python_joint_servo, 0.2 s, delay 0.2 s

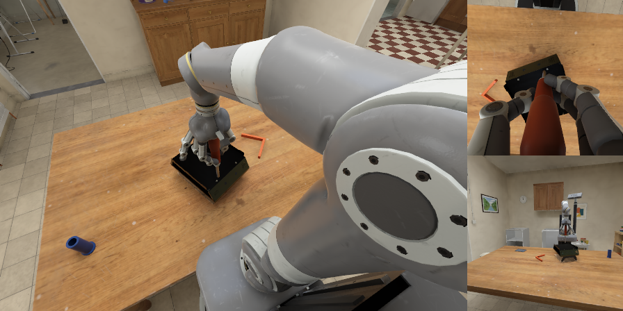R joints -9 -13 -6 126 -23 78 -109, 393 16 289, 1 0 -100, -2 100 0, 17, tips 0 -24 175, 30 7 177, 0 17 178, -30 95 176. Torso joints 673. Base. Camera 8 125 776, 56 -26 -79, -42 -91 0
arm.servo_j([-0.161, -0.221, -0.097, 2.199, -0.409, 1.363, -1.896])
arm.gripper.move(0.017)
arm.move_thumb(0.000, -0.024, 0.175)
arm.move_index(0.030, 0.007, 0.177)
arm.move_middle(0.000, 0.017, 0.178)
arm.move_ring(-0.030, 0.095, 0.176)
torso.move(0.673)
base.move(0.000, 0.000, 0.000)

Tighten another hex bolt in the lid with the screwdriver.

arm.servo_j([-0.102, -0.144, -0.203, 2.120, -0.417, 1.366, -2.058])
arm.gripper.move(0.002)
arm.move_thumb(0.000, 0.001, 0.164)
arm.move_index(0.030, -0.005, 0.172)
arm.move_middle(0.000, -0.008, 0.166)
